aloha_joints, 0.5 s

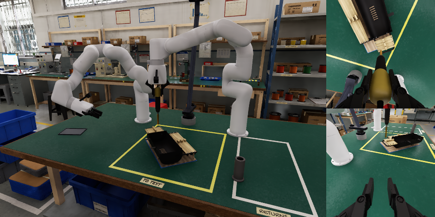R joints -31 31 -16 105 29 108 -166, 367 -482 135, -28 86 -42, 95 31 0, 30. L joints 28 2 36 106 -2 72 -96, 284 -105 282, 1 0 -100, 35 -94 1, 34. Camera 1280 342 530, -88 -37 -30, -38 92 -2
[0.488, 0.040, 0.620, 1.849, -0.030, 1.253, -1.670, 0.39, -0.548, 0.541, -0.277, 1.840, 0.514, 1.887, -2.899, 0.34]

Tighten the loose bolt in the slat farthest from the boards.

[0.485, 0.000, 0.618, 1.904, -0.006, 1.231, -1.681, 0.00, -0.547, 0.540, -0.278, 1.841, 0.514, 1.885, -2.898, 0.34]
